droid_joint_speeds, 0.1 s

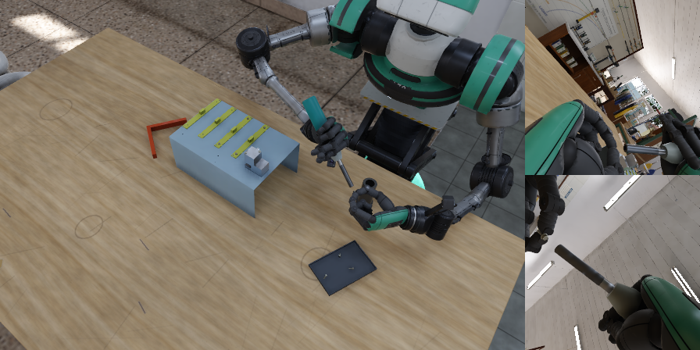R joints 90 48 -93 119 -72 -53 71, 579 -11 303, 96 8 27, -24 76 61, 0, tips 15 52 120, 23 44 123, 5 36 118, -10 39 72, -22 37 69. L joints 25 23 -8 106 108 -44 29, 547 72 202, -12 -97 22, -99 12 0, 0, tips 18 -38 106, 19 -52 108, 7 -44 68, -10 -41 61, -21 -40 55. Torso joints 157. Base. Camera 1146 260 1013, -50 -38 -78, -60 80 -1

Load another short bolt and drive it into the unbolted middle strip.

[0.25, -0.08, 0.04, 0.20, 1.13, 0.18, -1.07, 1.00, 0.000, 0.000, 0.000, 0.000, 0.000, 0.000, 0.000, 0.000, 0.000, 0.000, 0.000, 0.000, 0.000, 0.000, 0.000, 0.02, -0.01, -0.07, 0.05, -0.08, 0.08, 0.08, 1.00, 0.000, 0.000, 0.000, 0.000, 0.000, 0.000, 0.000, 0.000, 0.000, 0.000, 0.000, 0.000, 0.000, 0.000, 0.000, 0.000, 0.000, 0.000, 0.00]
